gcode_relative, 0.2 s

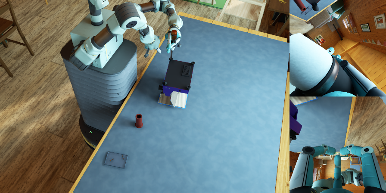R 306 192 994, 3 58 -82, -84 45 29, 13, tips 0 -15 132, 13 8 132, -13 8 132. L 435 89 1114, 23 -97 -3, 97 23 2, 22, tips 0 -20 140, 13 -13 156, -17 -9 156. Base. Camera 718 -948 2034, -24 57 -79, 92 40 1

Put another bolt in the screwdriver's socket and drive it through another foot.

T1 G91 G1 X0.0 Y0.0 Z0.0 A0.0 B0.0 C0.0 S13.6
T2 G91 G1 X-1.6 Y0.7 Z-1.1 A0.0 B0.0 C0.0 S27.4
T2 M100 (index) 1.3 -0.8 1.0
T2 M100 (middle) -2.3 -0.9 -0.2
